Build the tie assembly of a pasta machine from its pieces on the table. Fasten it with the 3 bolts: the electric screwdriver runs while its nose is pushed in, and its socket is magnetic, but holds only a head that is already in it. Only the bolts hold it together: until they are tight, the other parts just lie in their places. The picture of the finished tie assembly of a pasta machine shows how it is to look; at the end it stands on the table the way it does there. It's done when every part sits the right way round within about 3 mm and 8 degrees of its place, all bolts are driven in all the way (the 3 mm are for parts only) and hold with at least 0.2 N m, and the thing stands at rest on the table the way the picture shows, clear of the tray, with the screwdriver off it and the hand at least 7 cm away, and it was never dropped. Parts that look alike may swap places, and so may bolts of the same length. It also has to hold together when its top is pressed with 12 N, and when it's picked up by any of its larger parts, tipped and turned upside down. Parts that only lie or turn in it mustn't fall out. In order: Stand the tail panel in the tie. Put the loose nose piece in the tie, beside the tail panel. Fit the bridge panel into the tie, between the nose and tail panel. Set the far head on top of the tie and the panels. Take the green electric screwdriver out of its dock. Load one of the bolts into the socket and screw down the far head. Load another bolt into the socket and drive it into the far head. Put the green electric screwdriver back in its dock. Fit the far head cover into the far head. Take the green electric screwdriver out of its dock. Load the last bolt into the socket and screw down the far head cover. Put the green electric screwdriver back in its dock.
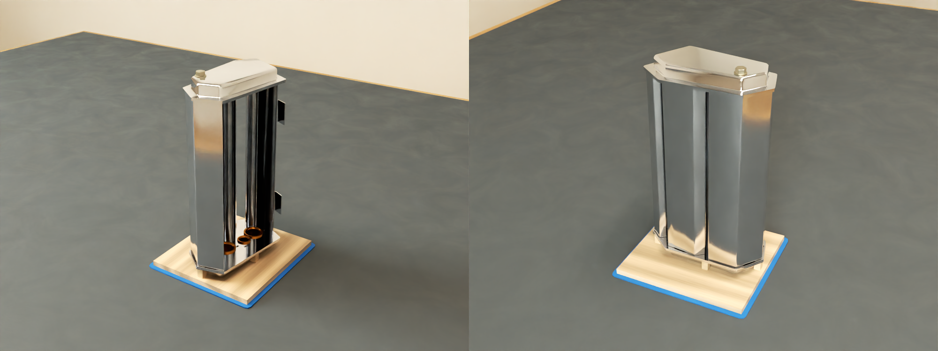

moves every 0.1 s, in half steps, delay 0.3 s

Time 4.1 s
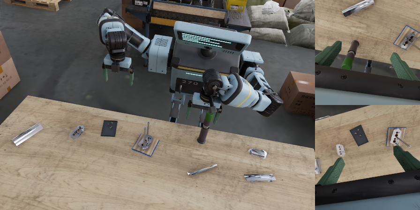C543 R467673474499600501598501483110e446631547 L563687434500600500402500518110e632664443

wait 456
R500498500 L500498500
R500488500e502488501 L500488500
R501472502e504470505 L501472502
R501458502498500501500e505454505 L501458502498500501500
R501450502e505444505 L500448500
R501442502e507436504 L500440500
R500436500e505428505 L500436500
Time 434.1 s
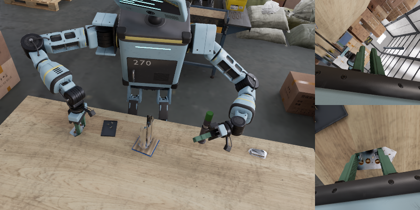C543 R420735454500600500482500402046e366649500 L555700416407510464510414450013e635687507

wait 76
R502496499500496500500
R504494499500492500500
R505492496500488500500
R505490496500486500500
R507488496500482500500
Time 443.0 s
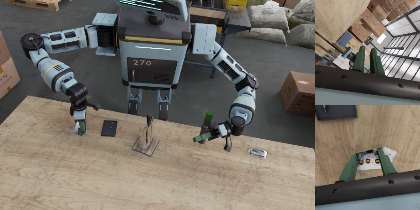C543 R424728451500600500519500402046e367647497 L555700416407510464510414450013e635687507

R516484492500462500500
R516484491500462500500
R516486491501464502500
R516486492501464502500
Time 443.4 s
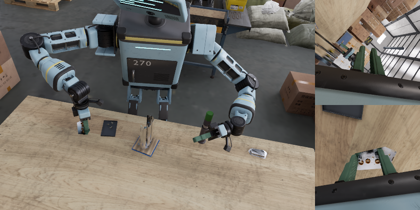C543 R428724449500600500547500412046e369645494 L555701416407510464510414450013e636688507

R516486492500464500500
R516486492500464500500
R517486494498462501500e510488486
R517486494498462501500
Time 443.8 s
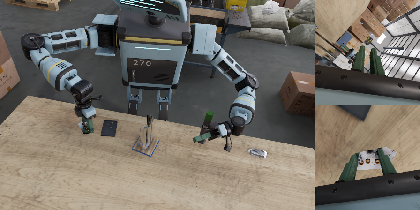C543 R432720447499600500570500429046e371644490 L555700416407510464510414450013e636687507

R518486492500464500500
R516488492500464500500
R517488494500462500500
R518488496500462500500
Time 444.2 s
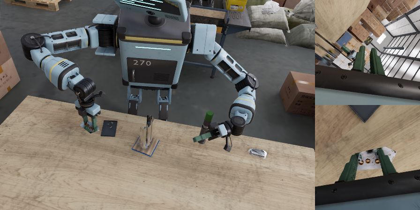C543 R435717446499600499587500452046e373642487 L555700416407510464510414450013e635687507

R517486494500464500500
R517486494500464500500e512488485
R517488494500462500500
R518488496498462501500
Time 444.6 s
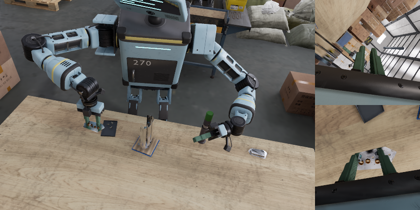C543 R439715444500600499598500478046e375641484 L555700416407510464510414450013e635687507

R518488496498464501500
R518490496500464500500
R517490494501462502500
R518490496501462502500
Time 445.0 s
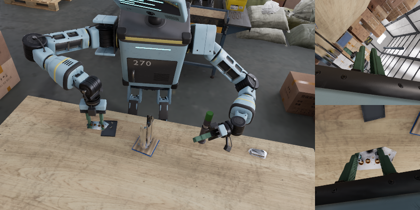C543 R443712443500600499600500507046e377639481 L555700416407510464510414450013e636687507

R518488496500464500500e513488487
R518488496500464500500
R518490496500464500500
R518490496500464500500
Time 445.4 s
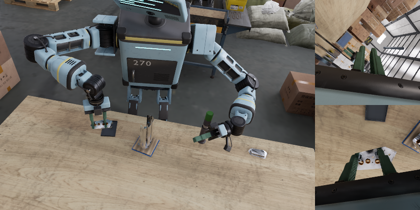C543 R447710442499600499593501535046e380638478 L555700416407510464510414450013e636687507

R518490496498462501500
R518490498498462501500
R519492500500464500500
R518492498500464500500e515490489
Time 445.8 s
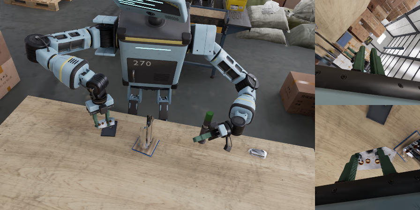C543 R451707442500600499580501560046e383636476 L555700416407510464510414450013e636688507

R520492496500462500500
R520490497500462500500
R519494500501464502500
R517492501498464501500
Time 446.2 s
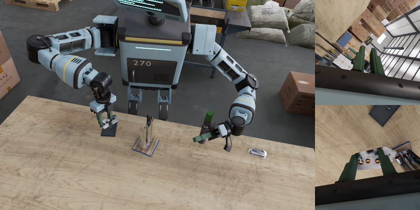C543 R455705441500600498559502580046e386635473 L555700416407510464510414450013e636687507

R517492501500462500500
R519492500500462500500
R518492498500464500500e515490489
R519492500500464500500
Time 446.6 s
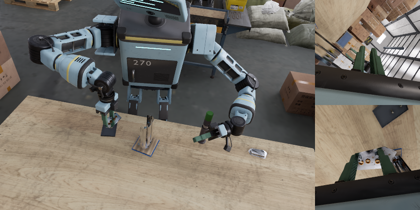C543 R459704441500600498534502594046e389634471 L555700416407510464510414450013e636687507

R519492500498462501500
R519490500498462501500
R520494502501464502500
R519494500501464502500
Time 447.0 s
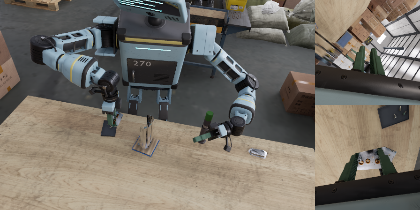C543 R463702441500600498506502600046e392633468 L555701416407510464510414450013e636688507

R517494501500462500500
R518494503500462500500e513494494
R518494503500464500500
R519494500500464500500
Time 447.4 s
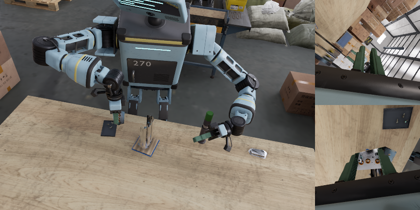C543 R467700441500600498477502597046e395633466 L555700416407510464510414450013e636688507

R518498503500464500500
R518494503498462501500
R518496504500462500500
R520496504500464500500e516494492
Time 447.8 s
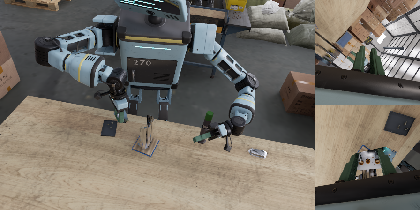C543 R471699441501600498450502587046e398632464 L555701416407510464510414450013e635687507

R520496502500464500500
R518496503500462500500
R516498505500462500500
R518494504498464501500
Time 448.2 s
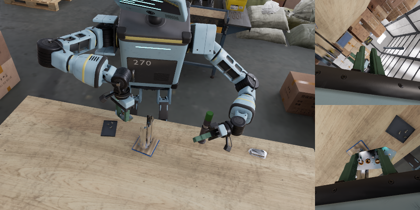C543 R475698442501600498428502569046e401632462 L555700416407510464510414450013e635687507

R518496504501464502500
R518498504501464502500
R519498506500464500500e515494493
R519498506500462500500
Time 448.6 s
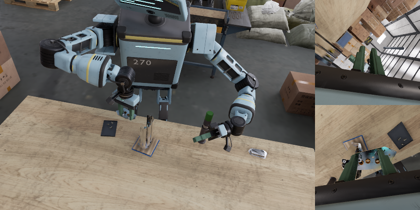C543 R479697443501600498411502545046e404632461 L555700416407510464510414450013e635687507

R516496505500462500500
R516496505500464500500
R519498506500464500500
R519498506500462500500
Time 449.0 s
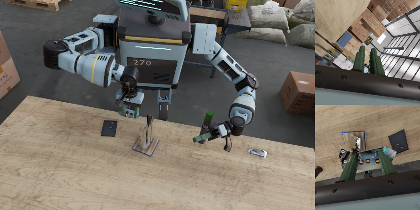C543 R483697444501600498402501518046e408632459 L555701416407510464510414450013e635687507

R517498507500462500500
R517500507500464500500e517496494
R517500507500464500500
R517500507500462500500
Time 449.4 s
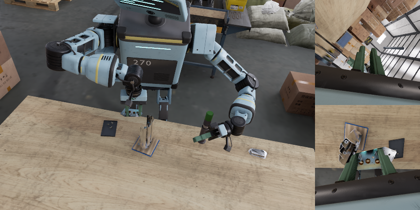C543 R487696445501600499401501489046e411632457 L555700416407510464510414450013e635687507

R517500507500462500500
R517500507500464500500
R515502508500468500500
R508502504500480500500
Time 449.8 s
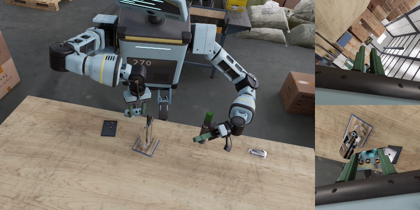C543 R491697447501600499408501461046e415632456 L555700416407510464510414450013e635687507

hold
R500498500
hold
hold
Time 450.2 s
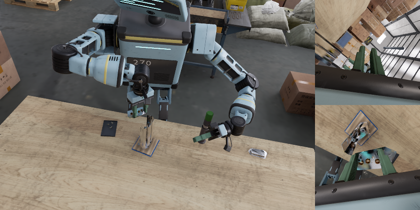C543 R494697448502600499419501441046e417633455 L555700416407510464510414450013e635687507

R500500500
R505502503500488500500
R513504506500472500500
R518506509501464502500e519498494
R518508509500462500500
